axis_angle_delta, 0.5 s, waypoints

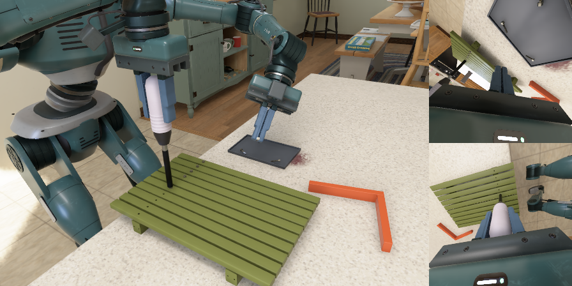R 423 -126 191, 1 1 -100, -100 0 -1, 33. L 499 82 72, 1 -67 -74, 84 40 -36, 2. Base. Camera 780 -465 394, -52 71 -48, 82 57 -4

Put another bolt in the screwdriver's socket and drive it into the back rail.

right position: 0.2 0.5 3.1; rotation: 0.92 -0.34 0.20 0.2; gripper: 0.0
left position: -2.3 -5.5 1.4; rotation: -0.78 -0.53 -0.34 39.4; gripper: 0.0
base: 0.0 0.0 0.0
